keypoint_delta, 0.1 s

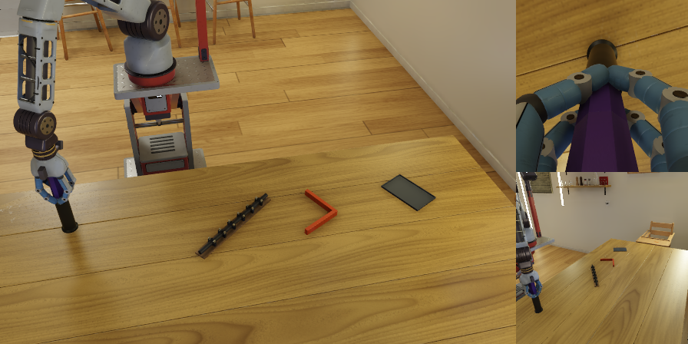R -560 993 1070, 0 100 0, 100 0 -5, 0, tips 21 -1 143, 18 10 146, -18 8 144, -18 -8 145. Base. Camera 1125, 0 64 76, 100 -1 0

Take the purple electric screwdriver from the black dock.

R501481504498500496498500496t497518489i500463476m500468479r500535476 B500500500
